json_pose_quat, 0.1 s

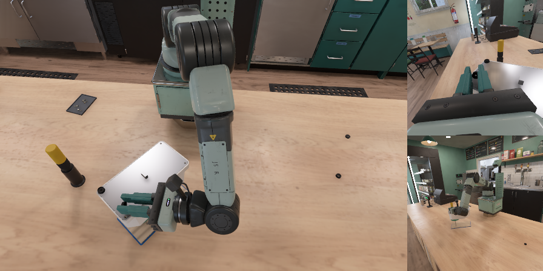R 517 -96 221, -4 -99 -14, -100 4 1, 17. Camera 726 97 756, -62 -5 -78, -8 100 1
{"arm": {"position": [0.517, -0.096, 0.221], "rotation": [0.474, 0.525, -0.542, 0.454], "gripper": 0.017}}

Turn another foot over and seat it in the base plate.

{"arm": {"position": [0.517, -0.097, 0.217], "gripper": 0.011}}
